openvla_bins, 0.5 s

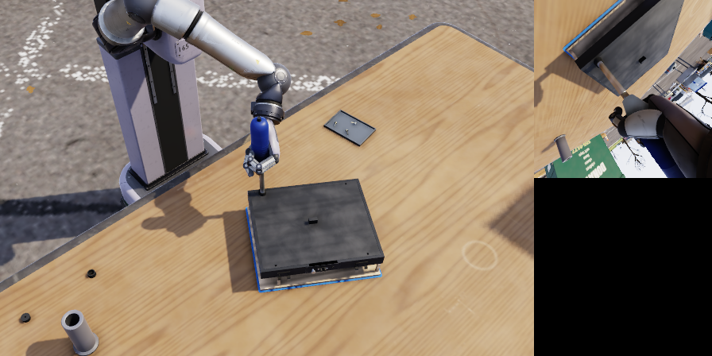R -48 -12 1123, -73 67 -13, 68 73 -6, 0, tips 33 51 88, 17 30 67, 5 29 66, -8 25 62. Base. Camera 1788, 1 -64 -77

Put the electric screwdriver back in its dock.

128 128 128 128 128 128 0 127 128 128 128 128 128 128 128 128 128 128 128 128 128 128
